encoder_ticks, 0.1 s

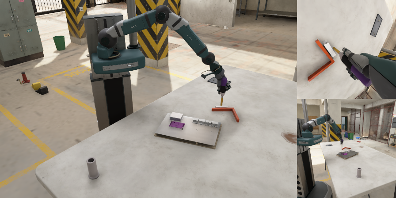R joints -68 62 78 2 -103, 367 649 134, 77 34 -54, -63 51 -58, 0, tips 71 93 78, 22 47 85, 5 40 72. Torso joints 716. Base. Camera 1520 -132 815, -85 21 -48, 26 96 -4
1279,2751,2930,2069,875,0,71,93,78,22,47,85,5,40,72,716,0,0,2048

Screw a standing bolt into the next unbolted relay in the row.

1279,2758,2927,2066,877,0,64,96,80,22,45,78,5,42,66,716,0,0,2048
